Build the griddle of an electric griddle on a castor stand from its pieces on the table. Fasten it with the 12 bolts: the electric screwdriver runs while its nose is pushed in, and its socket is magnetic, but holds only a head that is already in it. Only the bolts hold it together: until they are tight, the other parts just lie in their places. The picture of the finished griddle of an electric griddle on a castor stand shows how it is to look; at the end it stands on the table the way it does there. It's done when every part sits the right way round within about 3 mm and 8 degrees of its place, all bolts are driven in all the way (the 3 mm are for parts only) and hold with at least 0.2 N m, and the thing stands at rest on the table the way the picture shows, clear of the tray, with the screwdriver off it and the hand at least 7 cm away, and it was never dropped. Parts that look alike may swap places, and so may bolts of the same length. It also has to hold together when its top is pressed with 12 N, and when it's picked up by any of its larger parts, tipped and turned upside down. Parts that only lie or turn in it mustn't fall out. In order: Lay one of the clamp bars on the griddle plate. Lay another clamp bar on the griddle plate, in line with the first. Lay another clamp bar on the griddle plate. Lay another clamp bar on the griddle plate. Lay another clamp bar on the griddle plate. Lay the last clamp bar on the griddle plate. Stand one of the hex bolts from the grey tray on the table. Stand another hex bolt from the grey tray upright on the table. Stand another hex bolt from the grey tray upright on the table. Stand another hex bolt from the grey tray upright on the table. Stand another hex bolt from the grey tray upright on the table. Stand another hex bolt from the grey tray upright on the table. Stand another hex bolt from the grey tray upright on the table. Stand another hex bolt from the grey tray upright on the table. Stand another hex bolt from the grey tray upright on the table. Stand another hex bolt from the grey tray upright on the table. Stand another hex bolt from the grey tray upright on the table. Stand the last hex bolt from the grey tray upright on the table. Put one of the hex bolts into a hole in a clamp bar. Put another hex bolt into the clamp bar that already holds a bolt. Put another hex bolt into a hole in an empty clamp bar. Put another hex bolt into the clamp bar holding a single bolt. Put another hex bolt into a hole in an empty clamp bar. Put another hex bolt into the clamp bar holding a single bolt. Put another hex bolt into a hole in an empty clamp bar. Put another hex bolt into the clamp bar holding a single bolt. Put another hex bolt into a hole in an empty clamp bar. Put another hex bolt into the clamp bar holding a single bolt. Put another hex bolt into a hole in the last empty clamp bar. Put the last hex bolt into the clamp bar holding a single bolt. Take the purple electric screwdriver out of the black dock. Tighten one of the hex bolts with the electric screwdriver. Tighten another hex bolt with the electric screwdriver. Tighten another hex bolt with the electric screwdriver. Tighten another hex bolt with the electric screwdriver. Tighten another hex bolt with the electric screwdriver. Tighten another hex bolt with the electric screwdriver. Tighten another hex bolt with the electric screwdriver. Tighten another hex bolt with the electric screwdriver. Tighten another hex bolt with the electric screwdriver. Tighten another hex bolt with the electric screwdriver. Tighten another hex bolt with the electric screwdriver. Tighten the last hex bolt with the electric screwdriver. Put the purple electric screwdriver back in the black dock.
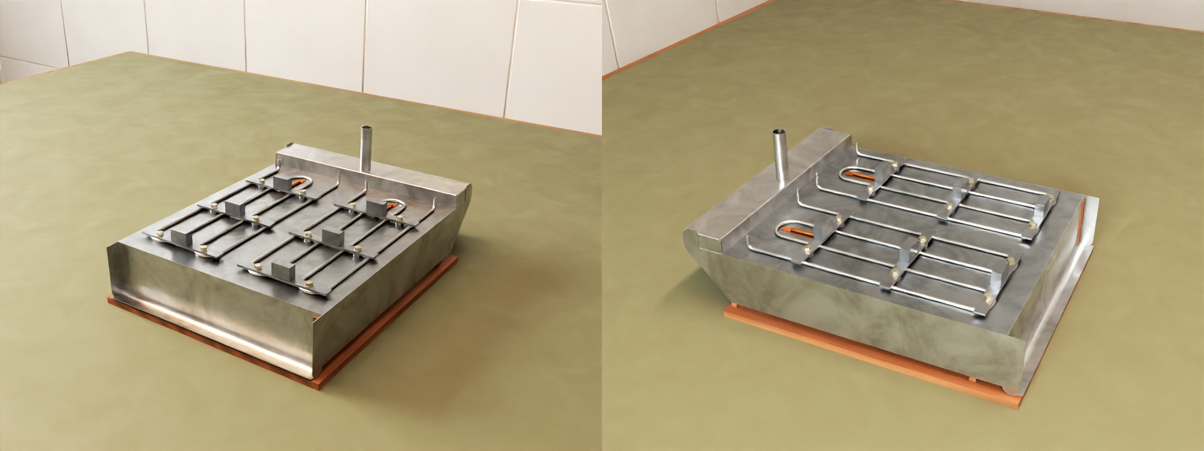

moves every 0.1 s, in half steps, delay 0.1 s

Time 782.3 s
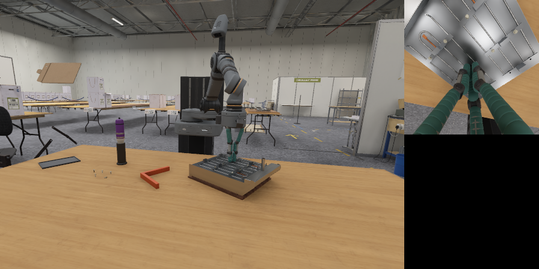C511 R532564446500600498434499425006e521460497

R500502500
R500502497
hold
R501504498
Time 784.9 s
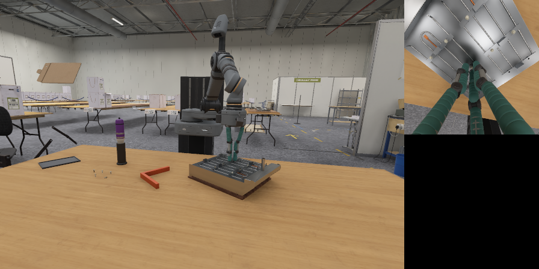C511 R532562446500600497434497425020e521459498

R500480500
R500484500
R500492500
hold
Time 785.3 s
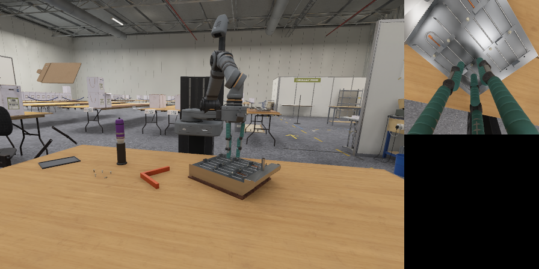C511 R532558446500600497434497425034e521458499

hold
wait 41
R500496500
R500490500
R496486499
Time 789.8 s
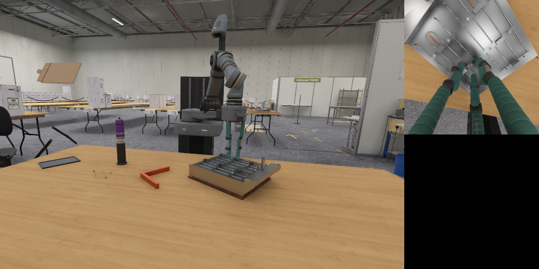C511 R532558446500600497434498425034e521457500

R488484499500498500500
R477486498500494500500
R458492499500490500500
R440498500502486501500
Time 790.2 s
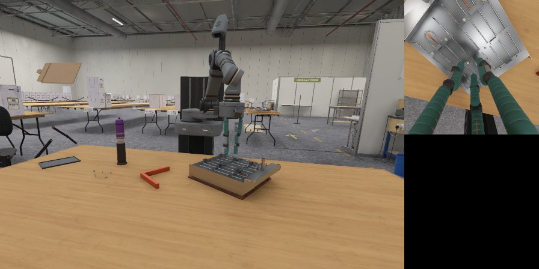C511 R528555445500600497436497423034e519456500

R421500498502482501500
R408500496502478501500
R401500496500476500500
R398500496500476500500
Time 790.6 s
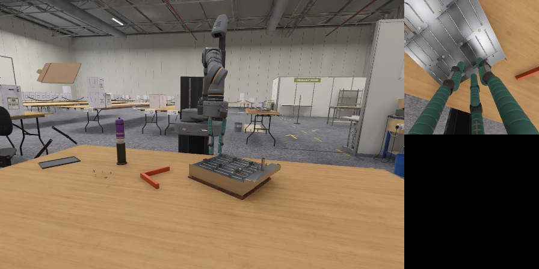C511 R508555445500600497450497413034e507454499

R398502496502476501500
R399502494502476501500
R401502496502476501500
R400500497502476501500
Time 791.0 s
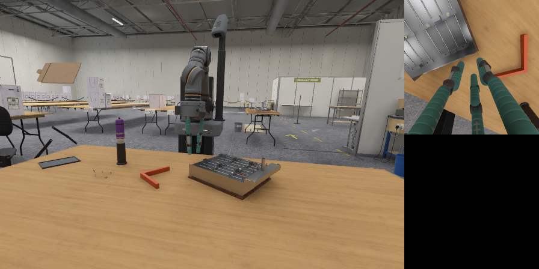C511 R485555444500600498467498406034e494453497

R398498496502476501500
R396500495502476501500
R398500496500476500500
R400500497500476500500
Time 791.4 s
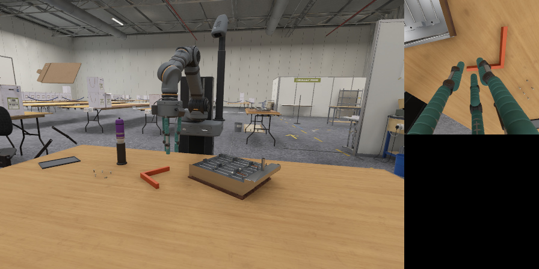C511 R463555443501600499485499401034e480455494

R400498497500476503500
R400500497502476501500
R400500497500476500500
R397500498500476500500
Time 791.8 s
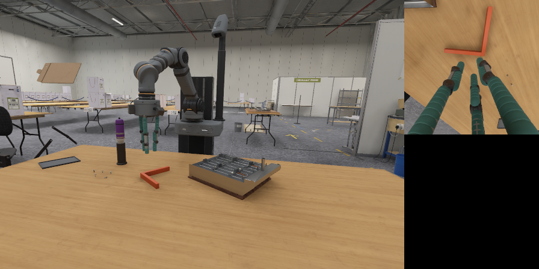C511 R440555442501600499504499400034e465458491

R397500498500476500500
R401502496499476502500
R405504496499478502500
R417508498500480500500
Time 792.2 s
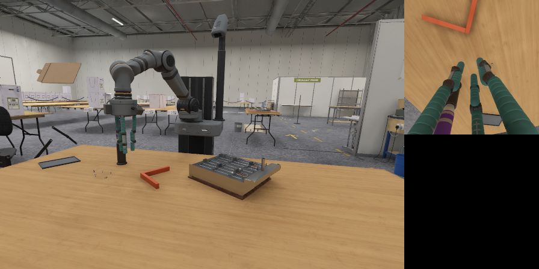C511 R418555442501600500522500402034e449463489

R431518498500484500500
R451532498499488502500
R472546497499494502500
R488552496499498502500
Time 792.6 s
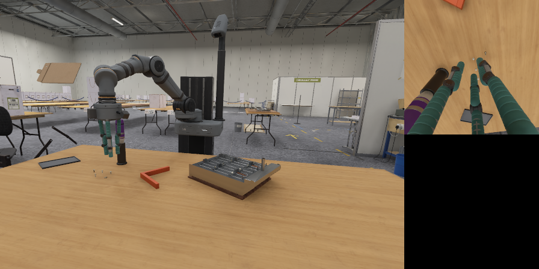C511 R407562441501600500531500405034e440470486

R496550499
R499542502
R500530500
R501520498
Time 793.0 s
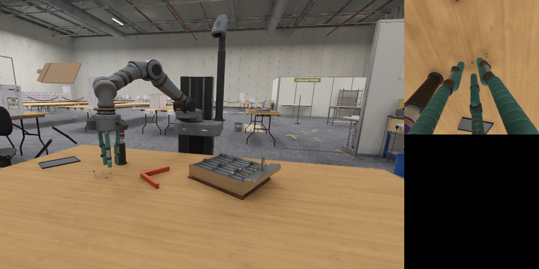C511 R406571441500600500531500405034e439473484

R501512498
R500506500
hold
hold
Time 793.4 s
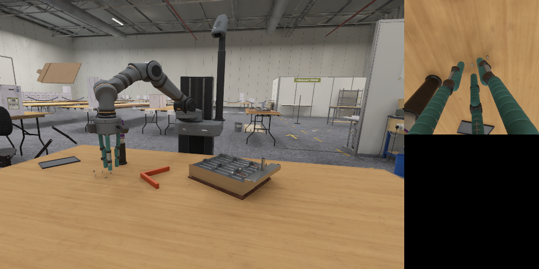C511 R407573441500600500531500405034e439474484

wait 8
R500500500500500500481
R498504499
R497508500
R497512500
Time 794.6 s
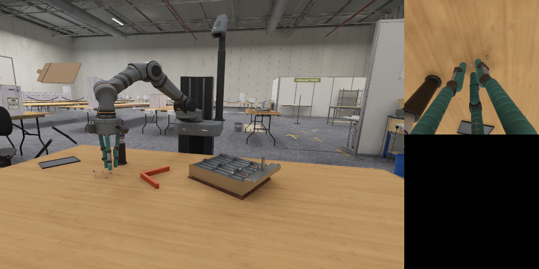C511 R406574441500600500531500405015e439474484

R497514500
R497514500
R498516499
R500514500
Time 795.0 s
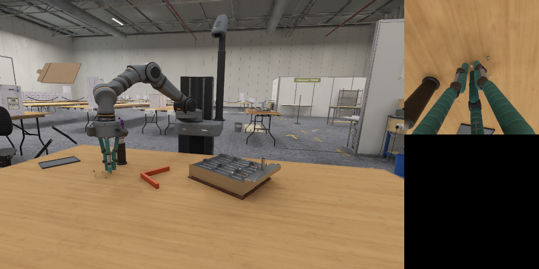C511 R406577441500600500531500405015e438476483

R500510500
hold
R500502500
hold
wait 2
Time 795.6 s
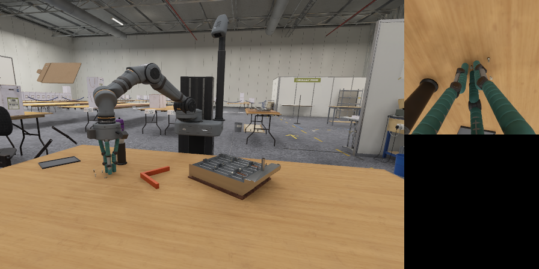C511 R406579441500600500531500405015e438477483

hold
hold
hold
hold
R500500500500500500485
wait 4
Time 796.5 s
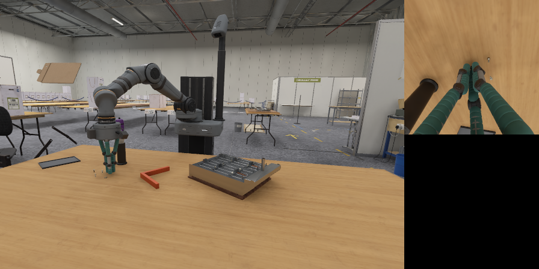C511 R406579441500600500531500405007e438477483

hold
hold
hold
hold
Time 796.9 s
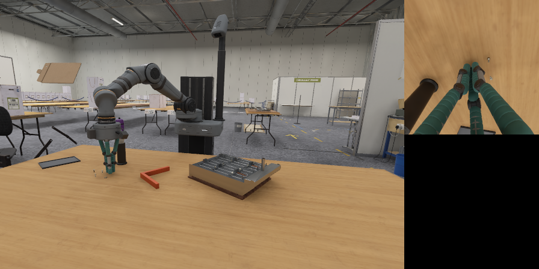C511 R406579441500600500531500405006e438477483

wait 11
R500496500
R500492500
R500484500
R500474500
R500464500
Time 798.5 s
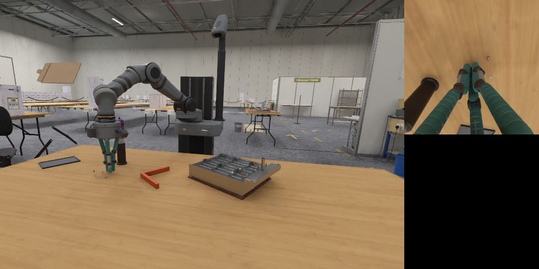C511 R406576441500600500531500405006e438475483

R500456500
R503446500
R506436499
R519440502
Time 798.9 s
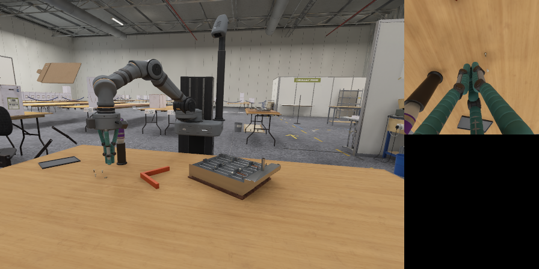C511 R406565441500600499531499405006e440470486

R532452504
R554468505
R573484510
R587492510
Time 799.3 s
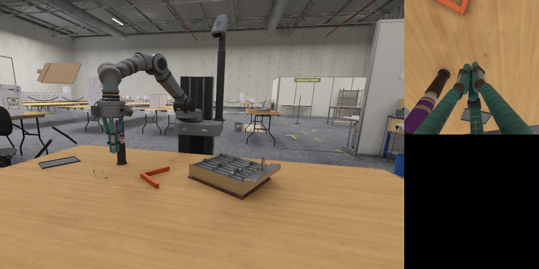C511 R415556442500600499531499405006e449463489

R596496509
R601500508
R602502511
R602500511
